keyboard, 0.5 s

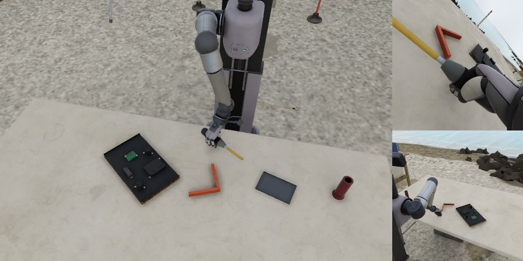R 71 1098 857, 8 99 -7, -71 0 -70, 0, tips 13 34 101, 17 38 104, 4 33 101, -9 37 100. Base. Camera 1125, -1 76 65, 100 1 0

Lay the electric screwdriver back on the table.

> a1 f13 w1
